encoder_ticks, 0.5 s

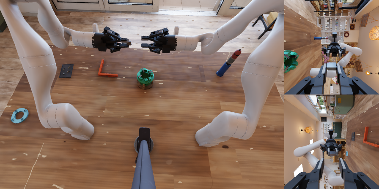R joints -10 45 -22 116 -90 73 -111, 454 15 300, 0 100 -1, 0 -1 -100, 38. L joints -9 42 9 115 -76 99 68, 447 125 295, -1 -100 -6, 1 -6 100, 23. Camera -97 3 806, 45 2 -89, 5 -100 0
1935,2559,1802,3368,1028,2882,789,38,1951,2521,2149,3360,1179,3171,2827,23

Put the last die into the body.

1948,2560,1796,3372,1006,2871,796,38,1964,2533,2127,3366,1140,3173,2838,15
